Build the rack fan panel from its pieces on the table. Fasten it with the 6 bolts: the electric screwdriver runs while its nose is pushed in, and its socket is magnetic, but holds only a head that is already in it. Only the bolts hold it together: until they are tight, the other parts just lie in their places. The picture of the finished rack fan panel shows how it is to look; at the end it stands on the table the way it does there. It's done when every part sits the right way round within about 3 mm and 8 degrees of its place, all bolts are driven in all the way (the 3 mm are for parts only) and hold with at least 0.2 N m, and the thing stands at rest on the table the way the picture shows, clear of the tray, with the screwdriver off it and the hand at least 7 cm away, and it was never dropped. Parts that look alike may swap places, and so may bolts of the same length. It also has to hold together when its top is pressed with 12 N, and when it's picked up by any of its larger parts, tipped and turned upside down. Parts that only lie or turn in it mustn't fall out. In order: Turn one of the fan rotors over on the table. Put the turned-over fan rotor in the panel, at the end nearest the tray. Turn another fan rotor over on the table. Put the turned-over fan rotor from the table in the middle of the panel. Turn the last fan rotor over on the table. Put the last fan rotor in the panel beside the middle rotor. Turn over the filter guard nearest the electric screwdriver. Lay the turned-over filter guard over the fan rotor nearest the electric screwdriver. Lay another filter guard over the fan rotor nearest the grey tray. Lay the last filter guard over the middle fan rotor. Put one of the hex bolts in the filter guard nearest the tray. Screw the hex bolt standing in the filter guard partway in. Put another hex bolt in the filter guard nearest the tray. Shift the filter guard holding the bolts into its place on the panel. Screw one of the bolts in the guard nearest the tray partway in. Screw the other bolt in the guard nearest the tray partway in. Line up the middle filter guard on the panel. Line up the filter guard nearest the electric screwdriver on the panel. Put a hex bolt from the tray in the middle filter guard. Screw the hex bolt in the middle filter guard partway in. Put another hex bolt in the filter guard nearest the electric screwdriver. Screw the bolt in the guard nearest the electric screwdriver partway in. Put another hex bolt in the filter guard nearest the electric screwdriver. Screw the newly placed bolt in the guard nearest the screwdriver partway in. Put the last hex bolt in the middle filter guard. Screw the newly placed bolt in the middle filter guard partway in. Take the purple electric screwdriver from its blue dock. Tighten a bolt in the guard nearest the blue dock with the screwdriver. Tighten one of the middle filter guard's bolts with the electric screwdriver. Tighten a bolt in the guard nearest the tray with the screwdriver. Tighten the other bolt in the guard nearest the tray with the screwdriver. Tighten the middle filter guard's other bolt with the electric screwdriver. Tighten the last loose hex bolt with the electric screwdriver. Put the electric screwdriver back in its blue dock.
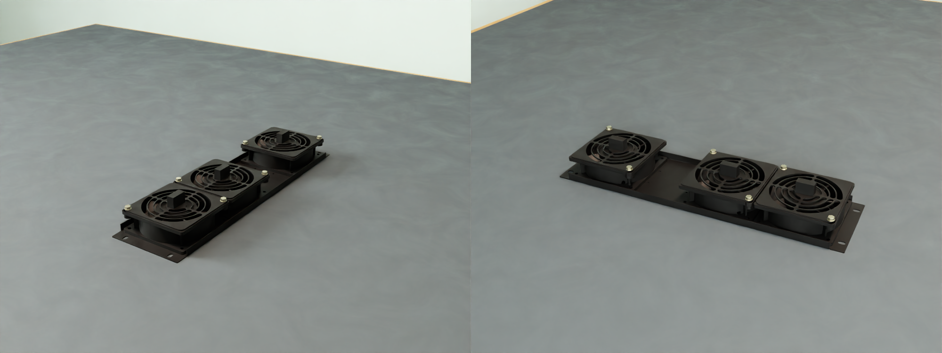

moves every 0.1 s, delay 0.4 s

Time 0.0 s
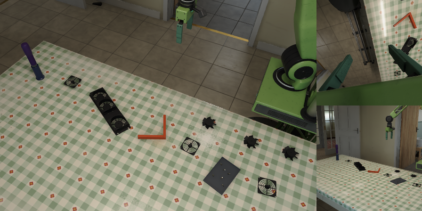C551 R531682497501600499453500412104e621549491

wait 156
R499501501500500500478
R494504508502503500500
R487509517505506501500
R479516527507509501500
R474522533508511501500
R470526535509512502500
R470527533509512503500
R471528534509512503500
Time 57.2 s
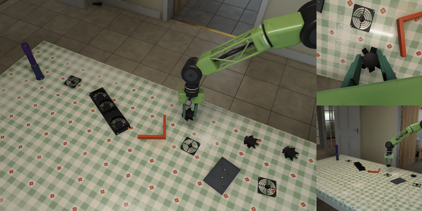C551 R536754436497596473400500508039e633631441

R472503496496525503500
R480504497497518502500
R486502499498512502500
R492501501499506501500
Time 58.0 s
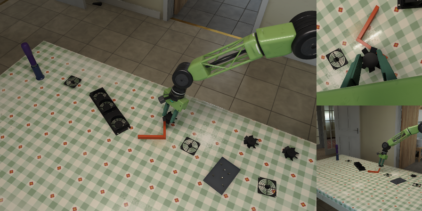C551 R511754433473594477430498571039e628640438

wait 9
B503499501
B512496503
B524492505
B535489507
B545485509
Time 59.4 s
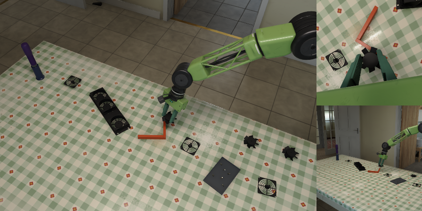C551 R511755433473594477431498572039e628640438

B553482511
B558480513
B560478513
B561478513
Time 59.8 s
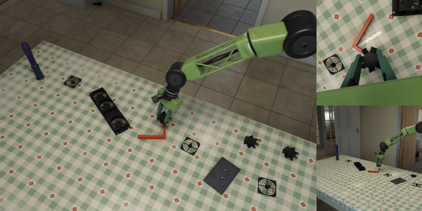C551 R502755433473593477430497571039e619640440

B560478513
B555478512
B549480511
B540484509
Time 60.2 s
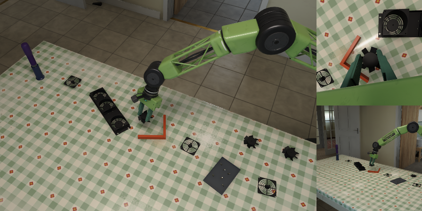C551 R480755435474594476428498569039e596640445

B531487507
B520491504
hold
hold
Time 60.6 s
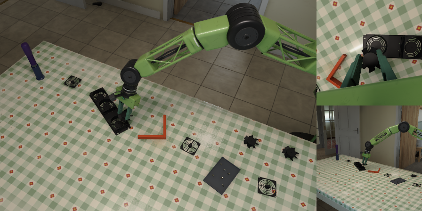C551 R457755437475594475425498566039e573640451

hold
hold
hold
hold
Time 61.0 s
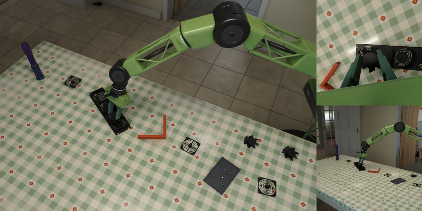C551 R448755437476594475424498565039e564640454

hold
hold
hold
hold
hold
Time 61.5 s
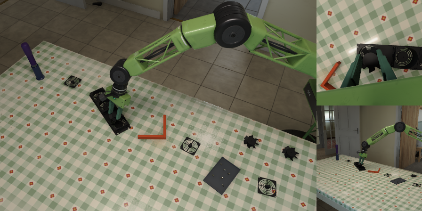C551 R448755437475594475424498565039e565640453

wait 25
R501505499
R502512497500499500500
R502517496
R502516496499499499500
R501514497498499497500
R501514498497500496500
R500514499496500496500
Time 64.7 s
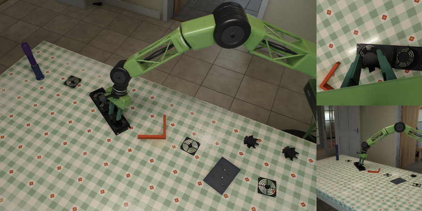C551 R449757436475594475424498565039e564641453

R500511500497500496500
R500508500498500497500
R500505499
R501503499
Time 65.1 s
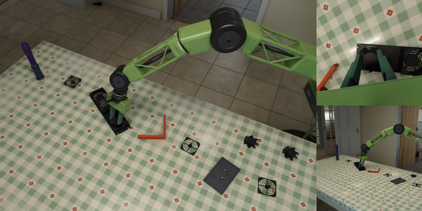C551 R449764435479594472423502564039e562647453

R501503499
R500502500
R499502501501500501500
R498502501
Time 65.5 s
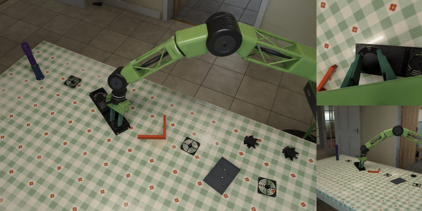C551 R449767435483593469423507564039e560651455

R498502501501500501500
R498502501502500502500
R499502501502500503500
R500502501502500503500
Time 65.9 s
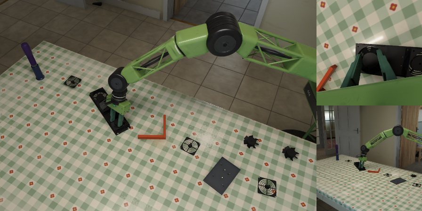C551 R449767435482593469423507564039e560651454

R500503500502500503500
R500503500503500503500
R500504500502500502500
R500504500501500501500
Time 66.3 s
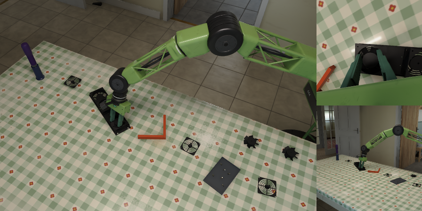C551 R449767435479593471423503564039e560650454

R501504500
hold
hold
hold
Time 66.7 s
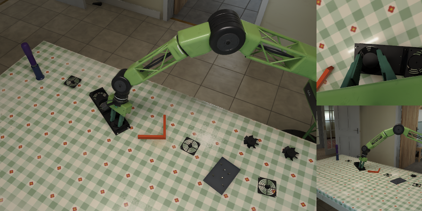C551 R449768435476594474423498564039e561647453

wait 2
R501504500500500500500
R501503500502500502500
R501502500504500504500
R501501500505500505500
R500500500504500505500
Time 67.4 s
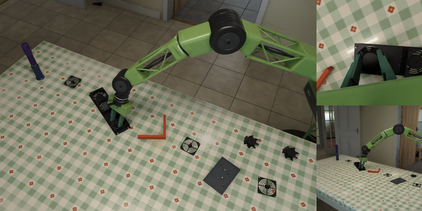C551 R449768435475593475423497564039e561647452

hold
R501502499
hold
hold
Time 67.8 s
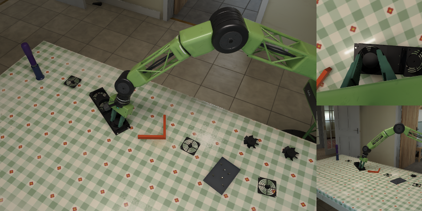C551 R449767435470593479424490564039e563644451

R501502499
R502502499500500498500
R502502499499500498500
R502502498499500498500
R502502498498500497500
R501502498498500496500
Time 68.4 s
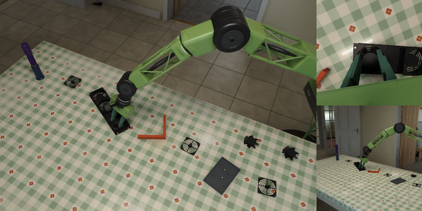C551 R449767435467592481424487564039e563643450

R501502499497500497500
R501502498497500497500
R500503498498500497500
R499503499499500498500
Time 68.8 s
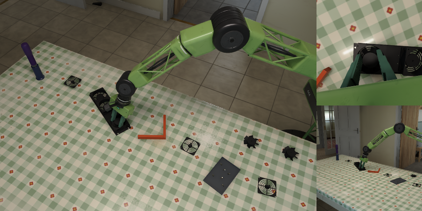C551 R450767435470593479424489564039e563643451

R499503500499500499500
hold
R499503500
hold
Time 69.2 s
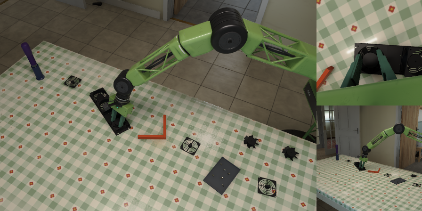C551 R450767435474593476424495564039e562646452

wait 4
R499502501498500498500
R499501501496500495500
R499499502495500494500
R500498501496500495500
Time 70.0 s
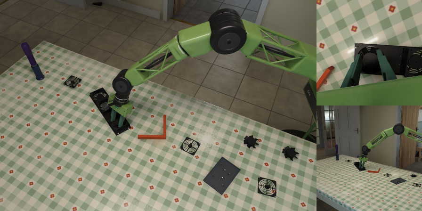C551 R450767435475594475423497564039e562646452

hold
R500501500
R500501500
R500502500
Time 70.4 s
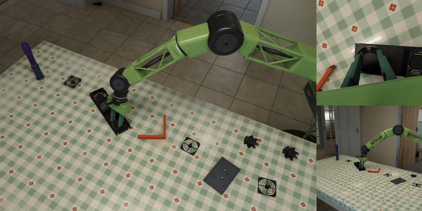C551 R449767435481594470423504564039e560649454

R499502500
R499502501501500501500
hold
R498502501501500502500
R498502501502500502500
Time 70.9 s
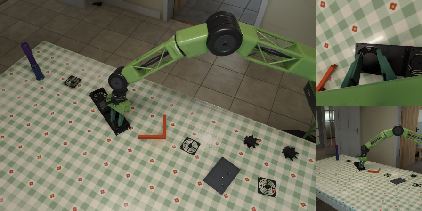C551 R450767435482593469424507564039e560651455

R499502501503500503500
R500502501503500503500
R500502501502500503500
R500503500502500502500
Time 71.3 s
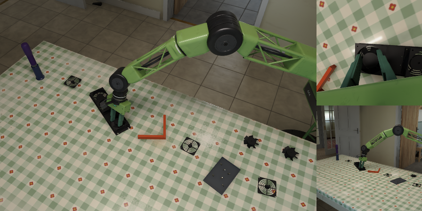C551 R449767435481593470423505564039e560650454

R501503500502500502500
hold
R500504500
hold
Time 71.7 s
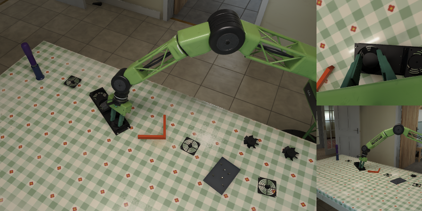C551 R449767435476593473423499564039e561648453

hold
hold
hold
hold
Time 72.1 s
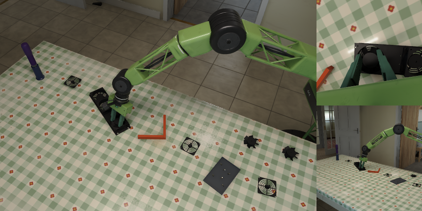C551 R449767435475594475423497564039e562646453

hold
R499503499502500503500
R499501499504500506500
R499500498505500506500
R499499498504500504500
R500500498
R501500499501499501500
R501501499
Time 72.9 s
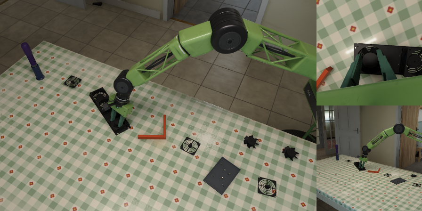C551 R449767435473593477424494564039e562645451

hold
R500502499499500499500
R501502499
R501502499499500499500
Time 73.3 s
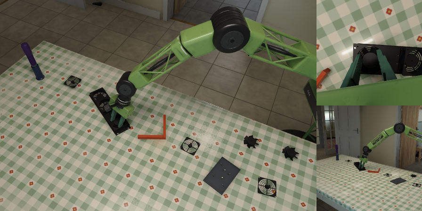C551 R449767435468593481424487564039e563643450

R501502498498500498500
R501502498498500497500
R501502499498500497500
R500502499497500497500
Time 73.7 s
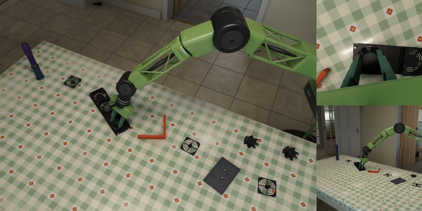C551 R449768435468593481424487563039e563643450

R500502499497500497500
R500503499498500497500
R500503499498500497500
hold
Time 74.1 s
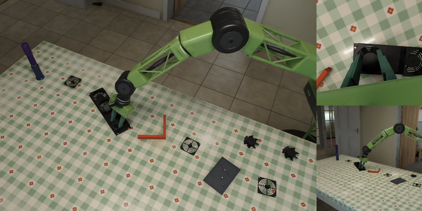C551 R449767435471593479423491564039e563644451

R499504500
hold
hold
hold
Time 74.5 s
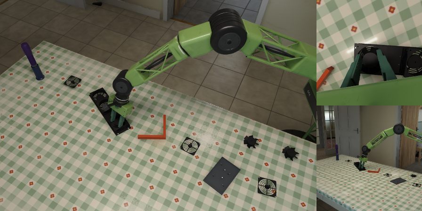C551 R449767435475594475423496564039e562646452

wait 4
R499501500501500501515
R499501500500500501505
hold
hold
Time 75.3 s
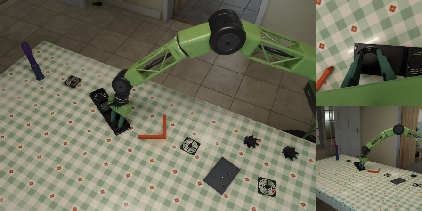C551 R449768435476594474423498564039e561647452

hold
hold
hold
hold
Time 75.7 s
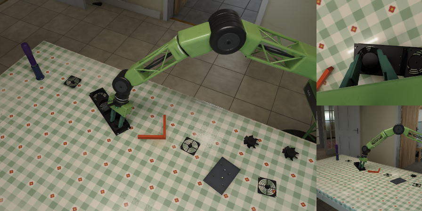C551 R449768435475593474423497564043e561647452

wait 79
R500496500
R500488500
R501480501501500499500
R502477502
R511476507506496496500
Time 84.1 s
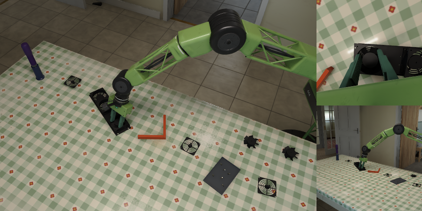C551 R449768435475593475423497564043e562647452

R524478516514491492537
R534484523520489488500
R538492526524489485500
R538501526527489484500
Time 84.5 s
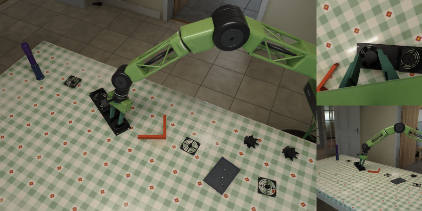C551 R450761435476594475423497564045e563642452

R536509524528490484500
R532513521526491486500
R526515517522493488500
R519513512517495491500
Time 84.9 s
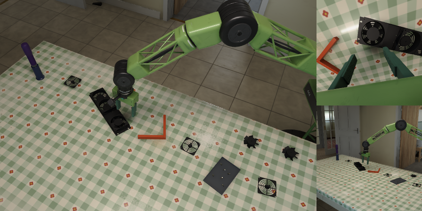C551 R463754443493600498414495551074e567635449

R512510508512497494500
R507505504507498496500
R503502503
hold
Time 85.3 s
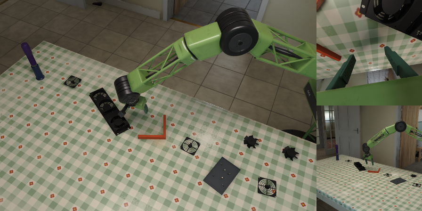C551 R477760452512593535407498537082e566638440

hold
hold
hold
B498501500
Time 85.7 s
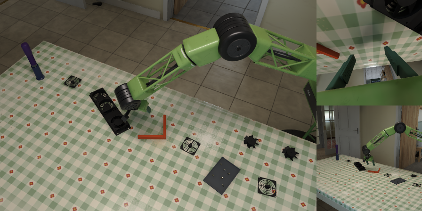C551 R480762454515589543406500534082e565641437

B493503499
B486506498
B479509498
B473512497
B467515496
B460517495
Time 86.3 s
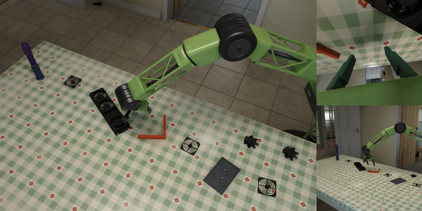C551 R480762454515589543406500534082e566641437

B455519495
B450521495
B446523494
B442524493
